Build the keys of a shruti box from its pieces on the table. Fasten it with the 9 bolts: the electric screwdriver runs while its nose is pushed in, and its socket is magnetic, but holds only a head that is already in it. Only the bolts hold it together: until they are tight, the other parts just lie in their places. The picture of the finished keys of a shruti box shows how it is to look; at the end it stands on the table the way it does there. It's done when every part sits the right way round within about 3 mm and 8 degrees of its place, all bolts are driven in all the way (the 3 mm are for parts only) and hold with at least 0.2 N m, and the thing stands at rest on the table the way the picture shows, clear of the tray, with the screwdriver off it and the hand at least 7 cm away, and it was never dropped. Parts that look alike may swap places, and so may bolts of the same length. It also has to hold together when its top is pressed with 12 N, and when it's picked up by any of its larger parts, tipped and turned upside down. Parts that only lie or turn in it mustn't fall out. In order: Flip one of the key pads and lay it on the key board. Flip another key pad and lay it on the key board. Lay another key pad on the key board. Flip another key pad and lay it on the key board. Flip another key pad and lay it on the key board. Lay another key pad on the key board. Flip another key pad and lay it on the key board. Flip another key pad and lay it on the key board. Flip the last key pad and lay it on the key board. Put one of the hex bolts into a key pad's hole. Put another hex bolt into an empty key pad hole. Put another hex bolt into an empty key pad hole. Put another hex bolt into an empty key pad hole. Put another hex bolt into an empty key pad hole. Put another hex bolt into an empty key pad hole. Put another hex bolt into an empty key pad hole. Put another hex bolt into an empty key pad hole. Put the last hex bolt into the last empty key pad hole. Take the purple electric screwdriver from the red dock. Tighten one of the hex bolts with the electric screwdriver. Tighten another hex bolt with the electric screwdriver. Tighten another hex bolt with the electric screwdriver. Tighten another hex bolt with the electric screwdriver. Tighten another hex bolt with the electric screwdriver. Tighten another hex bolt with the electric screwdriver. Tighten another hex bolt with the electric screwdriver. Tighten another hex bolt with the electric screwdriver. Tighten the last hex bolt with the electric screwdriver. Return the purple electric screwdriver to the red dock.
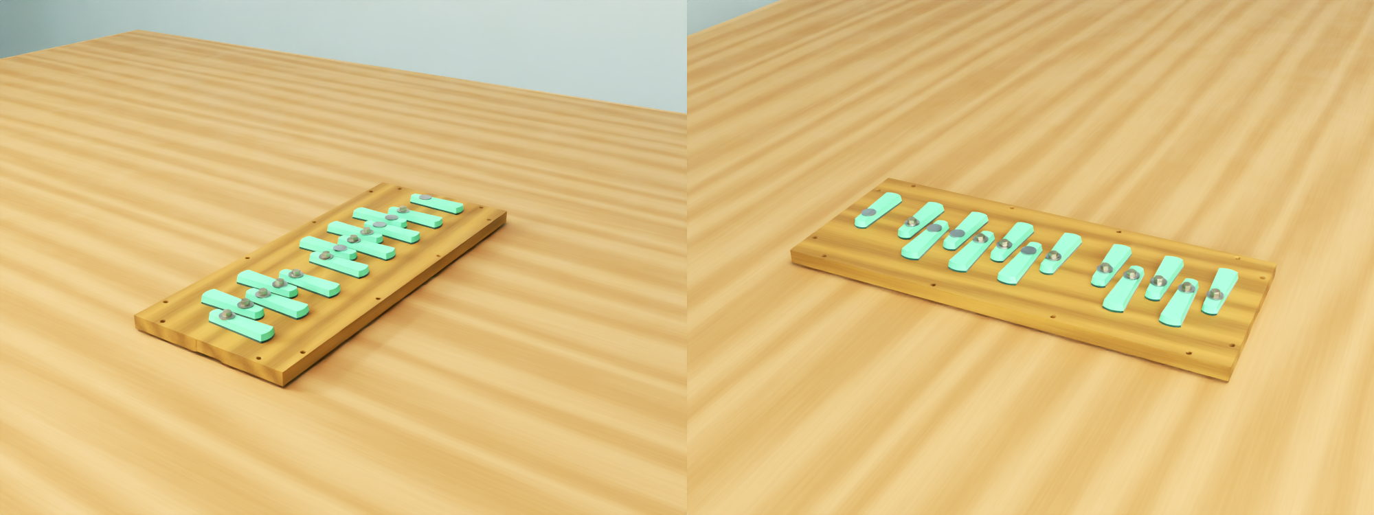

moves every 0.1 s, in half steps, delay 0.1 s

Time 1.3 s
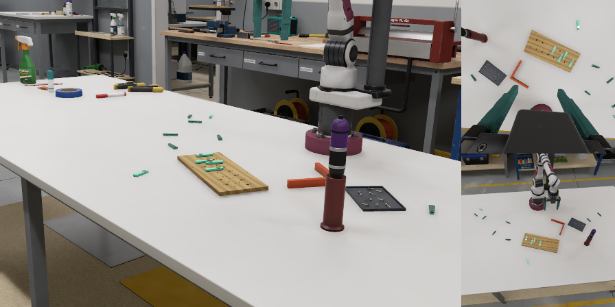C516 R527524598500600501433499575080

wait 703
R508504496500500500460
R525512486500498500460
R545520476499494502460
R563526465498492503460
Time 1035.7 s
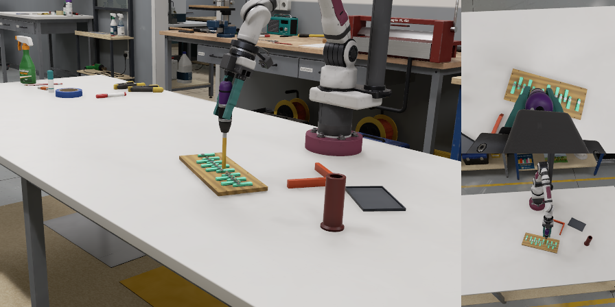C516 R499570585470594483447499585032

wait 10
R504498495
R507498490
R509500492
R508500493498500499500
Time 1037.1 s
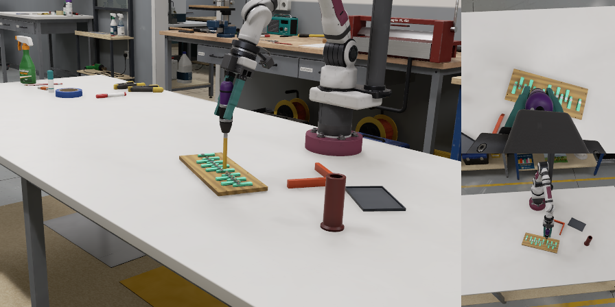C516 R500570583470594483447499585032

R505500494
R504500495
hold
hold
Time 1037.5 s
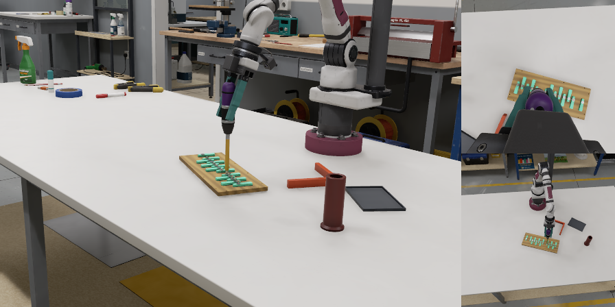C516 R501570582470594482447499585032

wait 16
R500500500
hold
R500500500
hold
R500500500
R498500499
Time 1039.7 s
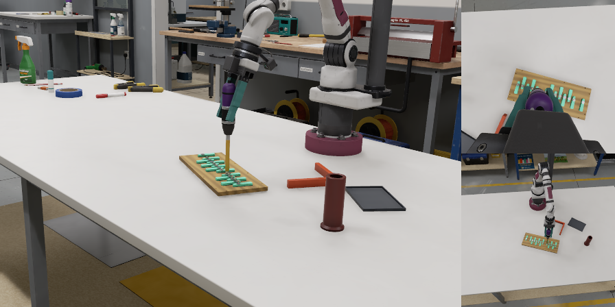C516 R501571582471594482447499585032

R500500497
hold
R500500500
R500500500500500500500
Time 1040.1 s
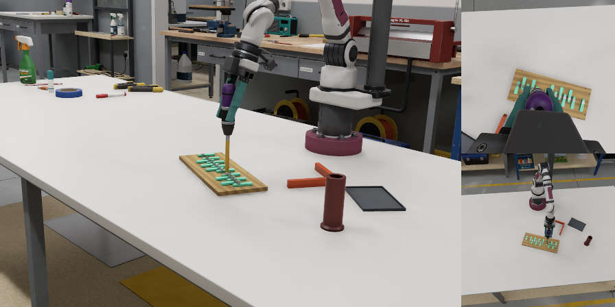C516 R501571582470594483447499585032

hold
hold
hold
hold
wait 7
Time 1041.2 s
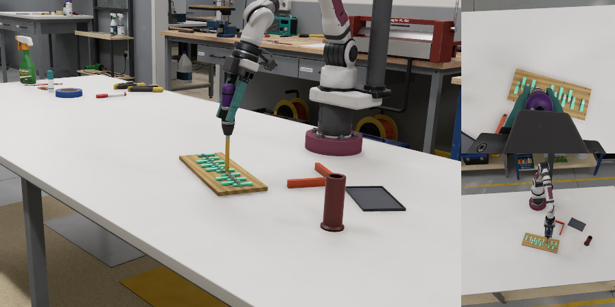C516 R501571582470594483447499585032

hold
hold
hold
hold
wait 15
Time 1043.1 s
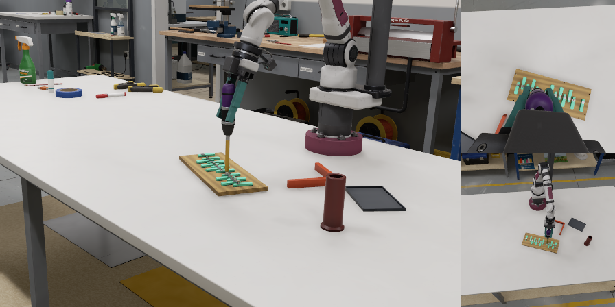C516 R501571582470594483447499585032

hold
hold
hold
hold
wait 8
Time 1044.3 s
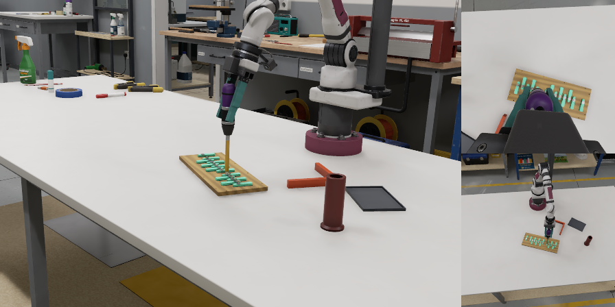C516 R501571582470594483447499585032

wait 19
R500502500
R502506501
R502510501
R502512501
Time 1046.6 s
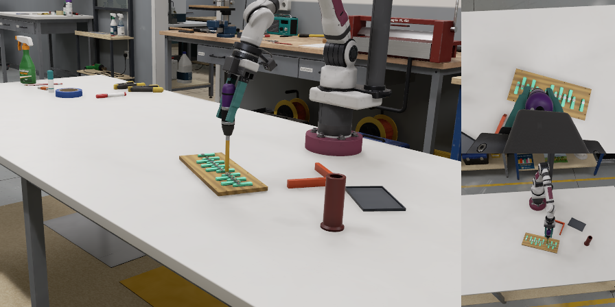C516 R501571582470594483447499585032

R502512501
R502510501
hold
hold
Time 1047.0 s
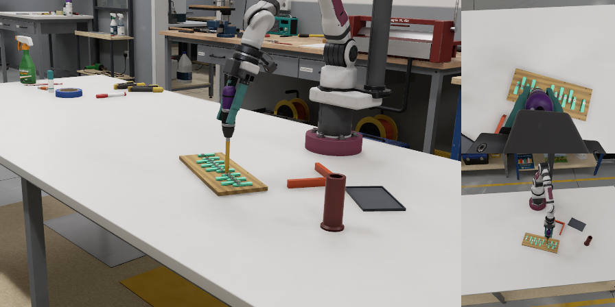C516 R501573582470594482447499585032

R500506500
hold
hold
R500506503
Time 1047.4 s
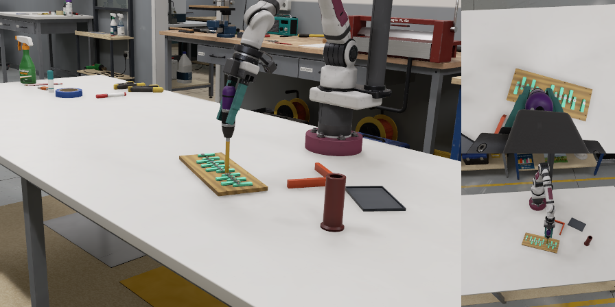C516 R501573582470594483447499585032

hold
hold
R500506500
hold
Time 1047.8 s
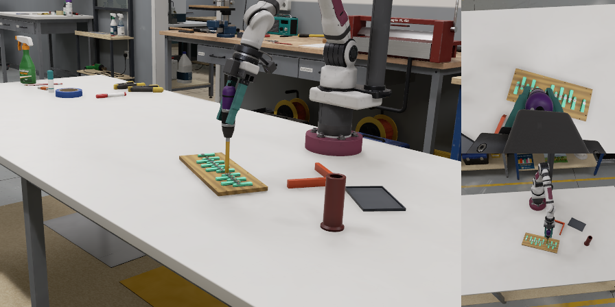C516 R501573582470594482447499585032

R500506500
hold
hold
R502506501
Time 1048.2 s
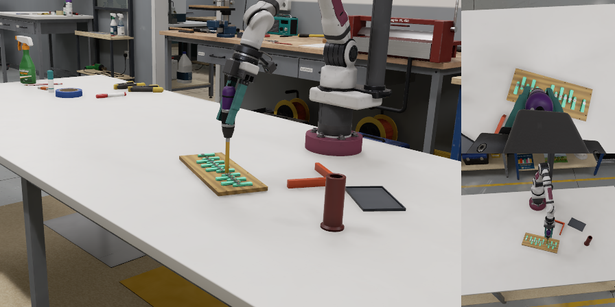C516 R501573582470594482447499585032

hold
R502506501
R502508501
hold
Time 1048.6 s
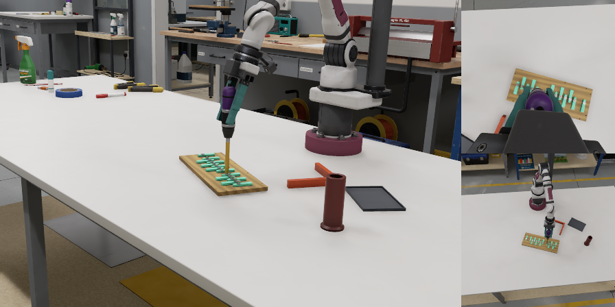C516 R501573582470594482447499585032

R500508500
hold
hold
hold
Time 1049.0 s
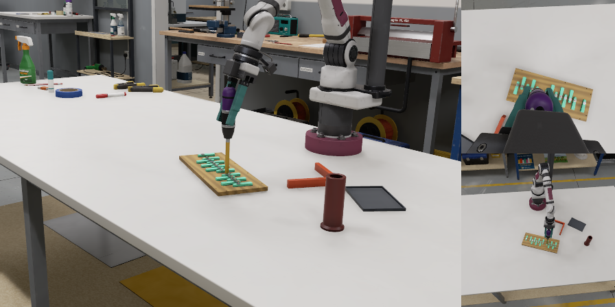C516 R501573582470594482447499585032

hold
hold
hold
hold
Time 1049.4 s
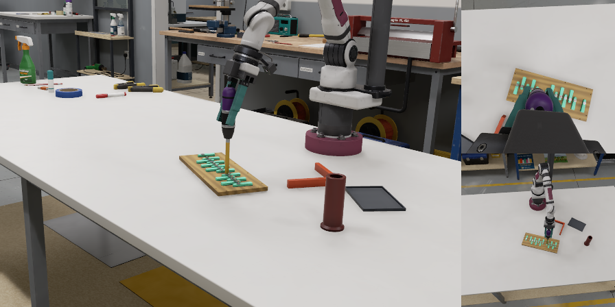C516 R501573582470594482447499585032

hold
hold
hold
R500506500
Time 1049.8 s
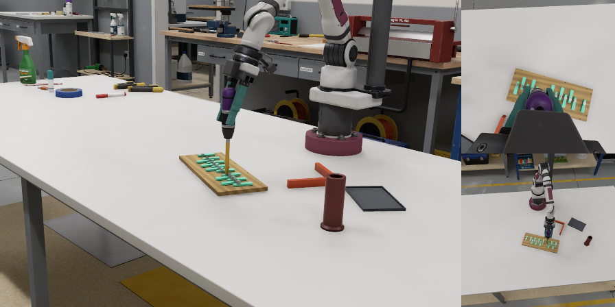C516 R501573582470594482447499585032

hold
R499508502
hold
hold
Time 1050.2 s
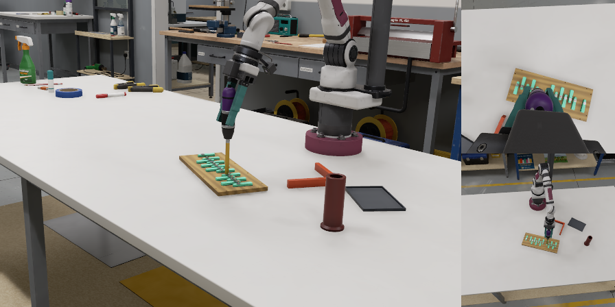C516 R501574582470594482447499585032

hold
hold
R499508502
hold
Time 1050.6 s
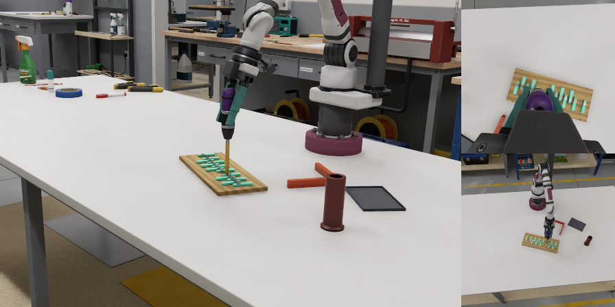C516 R501574582471594482447499585032

hold
R502508501
hold
hold
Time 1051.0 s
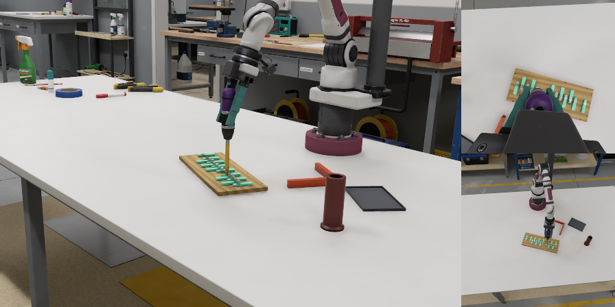C516 R501574582470594482447499585032

R500508500
hold
hold
hold
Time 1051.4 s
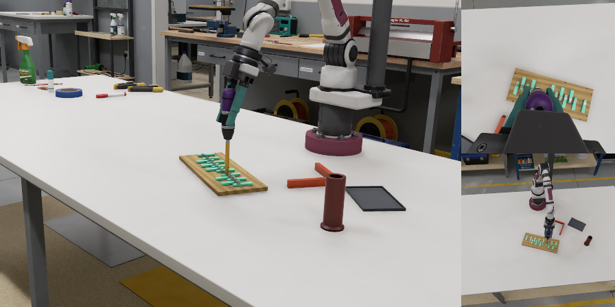C516 R501574582470594482447499585032

hold
hold
hold
hold
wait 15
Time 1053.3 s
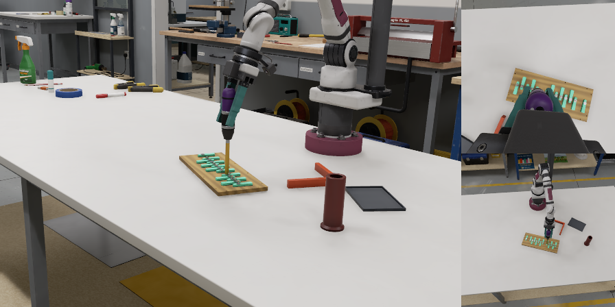C516 R501574582470594482447499585032

hold
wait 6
R500506500
R500502500
R500498500
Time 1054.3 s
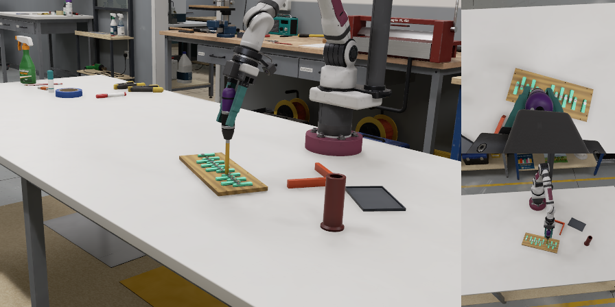C516 R501574582470594482447499585032

R500498500
R503498500
R505500496504500501500
R506500492508500503500
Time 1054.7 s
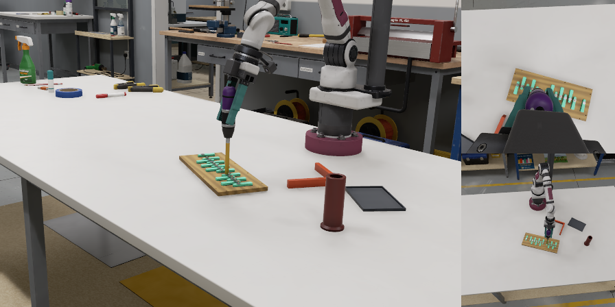C516 R501573582470594483447499585032

R510500487509500504500
R510502483512500507500
R512504481515500506500
R512502481514500508500
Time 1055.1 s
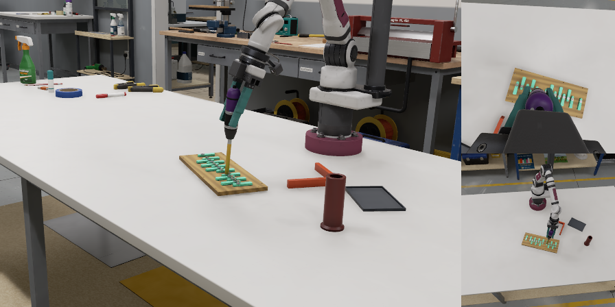C516 R503573579464593493448487584032

R513500480514500508500
R513500480514498508500
R513502480512498507500
R510502483512500507500
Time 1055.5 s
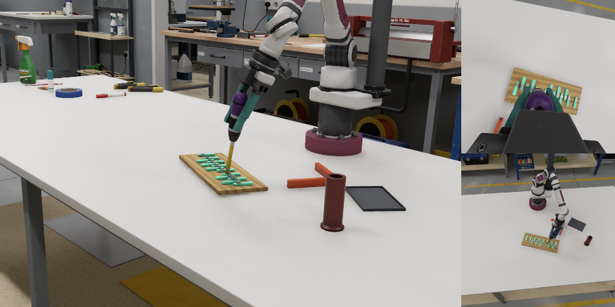C516 R505574575458591503449474582032

R508502486510500507500
R504500491506500505500
R502496494
R502494497502498501500
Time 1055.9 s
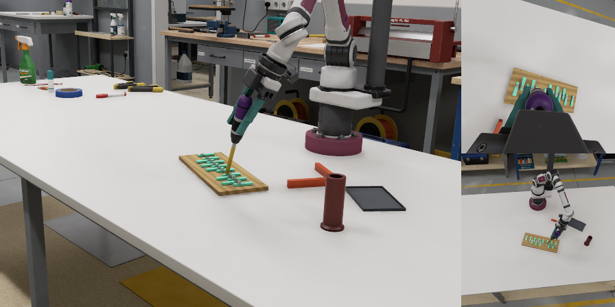C516 R507574572453588511451464580032

R500492500
R496488505497500498500
R488480516484502491500
R482478524475500484500
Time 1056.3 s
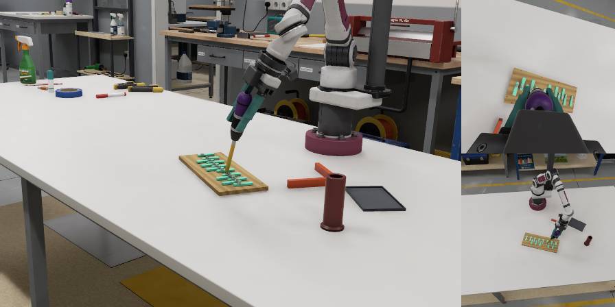C516 R506572573455589508450467580032

R480484527472500481500
R481490526472500484500
R482494524477500488500
R486496519483500490500
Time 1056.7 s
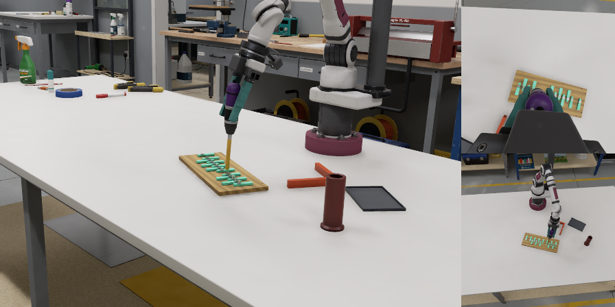C516 R502569578467594489447491584032

R493500510490502493500
R496500502
R499500502500500500500
R500498500
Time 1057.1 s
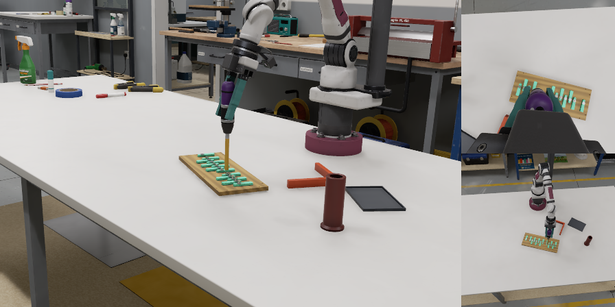C516 R500570580471594483448499585032

hold
hold
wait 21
R504500498
R509500494
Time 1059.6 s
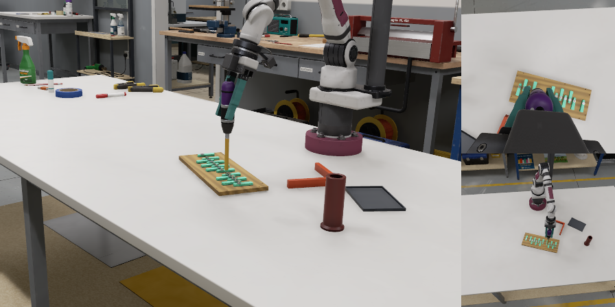C516 R500570580470594483447499585032

R509500492
R509500492
R506500495
R504500498
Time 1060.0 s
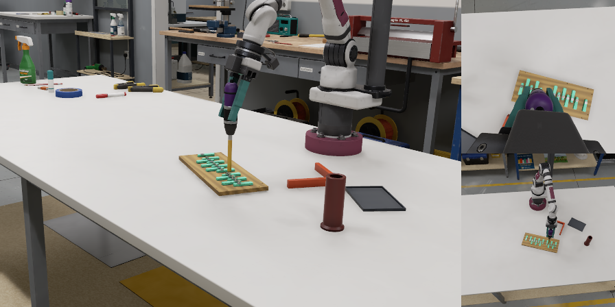C516 R502570578470594483447499585032

R501500498
hold
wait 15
R500500500
R502504501
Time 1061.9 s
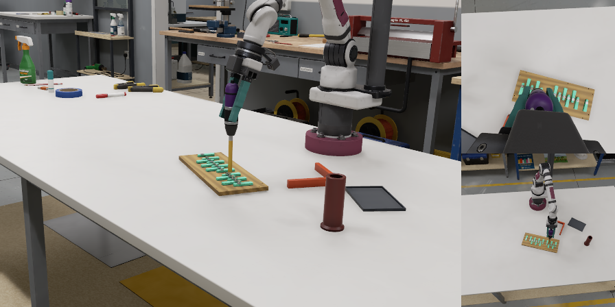C516 R502570578470594483447499585032

R502504501
R500502500
hold
R501498498
